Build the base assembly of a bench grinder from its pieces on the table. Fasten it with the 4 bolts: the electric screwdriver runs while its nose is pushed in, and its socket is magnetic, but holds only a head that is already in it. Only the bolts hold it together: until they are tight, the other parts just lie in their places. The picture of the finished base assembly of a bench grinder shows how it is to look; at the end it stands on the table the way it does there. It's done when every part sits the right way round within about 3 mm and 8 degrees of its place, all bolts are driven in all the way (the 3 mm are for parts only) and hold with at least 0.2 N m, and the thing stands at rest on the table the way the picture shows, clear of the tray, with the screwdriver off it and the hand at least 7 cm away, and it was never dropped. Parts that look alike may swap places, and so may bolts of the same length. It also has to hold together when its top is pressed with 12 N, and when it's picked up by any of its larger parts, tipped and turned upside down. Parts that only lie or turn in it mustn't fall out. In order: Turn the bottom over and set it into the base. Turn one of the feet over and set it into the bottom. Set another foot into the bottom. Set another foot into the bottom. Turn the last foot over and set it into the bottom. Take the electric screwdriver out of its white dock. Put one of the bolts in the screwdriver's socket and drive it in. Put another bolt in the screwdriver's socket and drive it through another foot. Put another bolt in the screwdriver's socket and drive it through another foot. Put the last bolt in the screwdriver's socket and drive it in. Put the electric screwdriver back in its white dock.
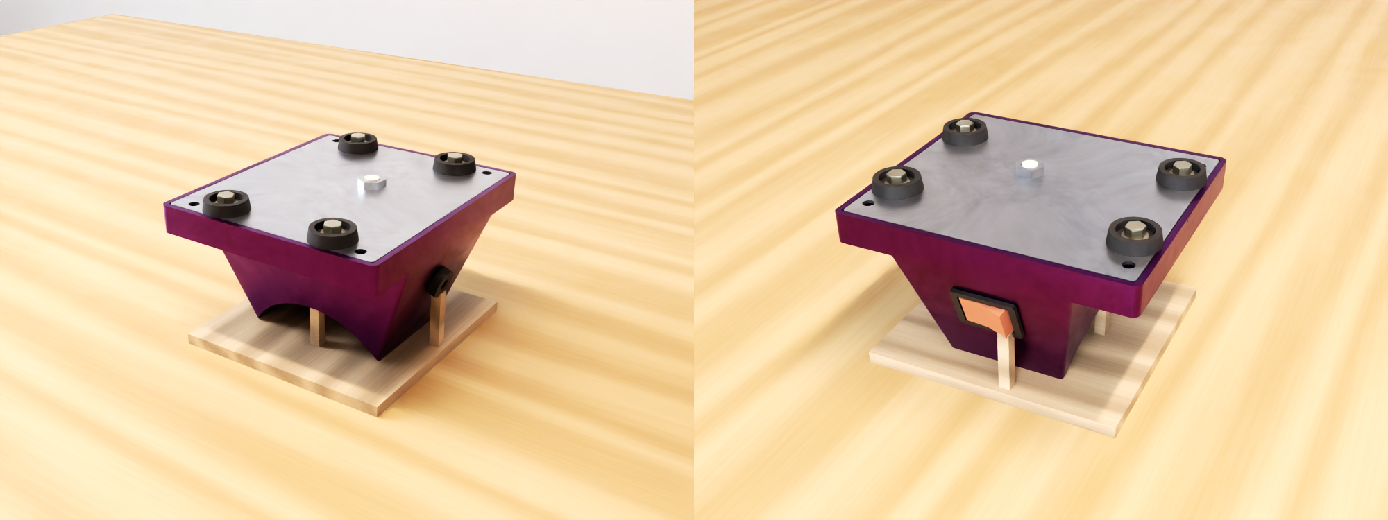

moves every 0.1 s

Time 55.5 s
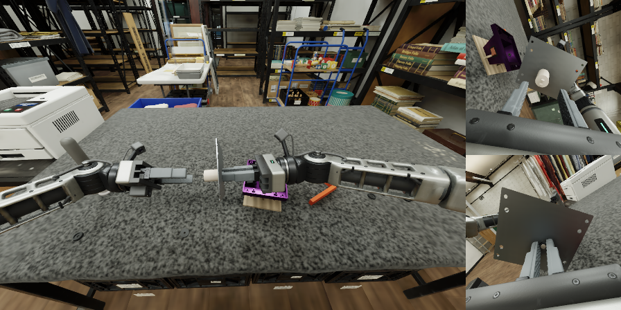C539 R492571316401510496499532595012e607551282 L470571314600503503504415448052e376557255

R515502509508499483500e505459505 L475509497509502510500
R515502511509499479500 L484515496515503516500e494486494
R516503513510498478500 L492521494521505522500
R516502513511497478500 L497525493525508527500
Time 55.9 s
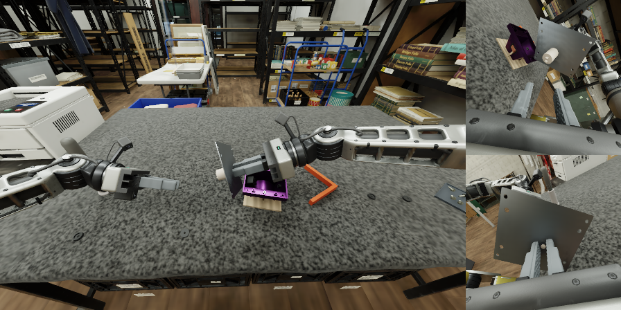C539 R498572320407536497504519598012e607531284 L464577312597524502518430431036e373551252

R517504513510496477500 L500528493525510529500
R517501514509496477500 L500526494524512529500
R517501513508495478500 L499526493523515529500
R518502512508494478500 L497525493521518529500
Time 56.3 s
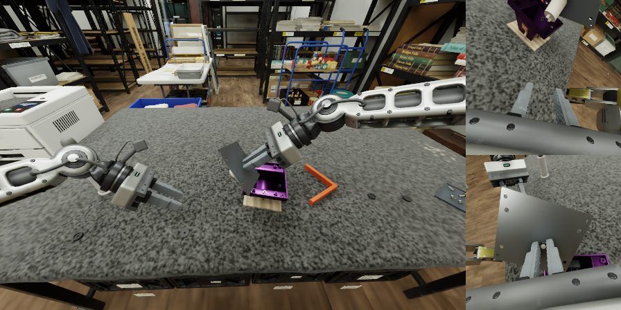C539 R507573326427569499501503600012e602513286 L464590309575566501523475406036e373548255

R518502512508494478500e482473503 L496524494519520529500
R518501512507493477500e482480504 L496524494517522529500
R519500513506492477500 L495523494514524529500
R519499513506492478500e481487507 L494522494511525529500
